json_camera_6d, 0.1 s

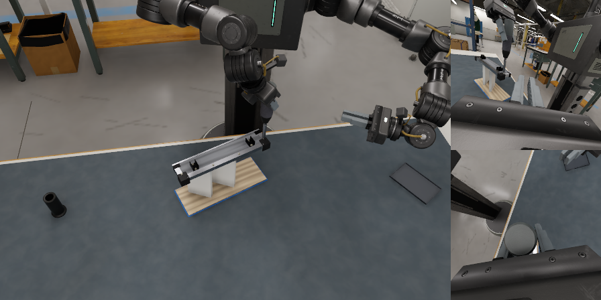R 124 -138 1063, 39 29 87, 63 61 -48, 37. L 359 -102 1112, -93 -29 22, 36 -73 58, 9. Base. Camera 1099, 1 -62 -78
{"right": {"position": [0.124, -0.138, 1.063], "rotation": [0.673, -0.737, -0.061, 0.626, 0.611, -0.484], "gripper": 0.037}, "left": {"position": [0.359, -0.102, 1.112], "rotation": [0.005, -0.622, -0.783, 0.362, -0.729, 0.582], "gripper": 0.009}, "base": [0.000, 0.000, 0.000]}

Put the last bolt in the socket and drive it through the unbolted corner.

{"right": {"position": [0.122, -0.139, 1.064], "rotation": [0.669, -0.740, -0.065, 0.627, 0.609, -0.486], "gripper": 0.027}, "left": {"position": [0.360, -0.101, 1.112], "rotation": [0.005, -0.622, -0.783, 0.362, -0.729, 0.581], "gripper": 0.010}, "base": [0.000, 0.000, 0.000]}
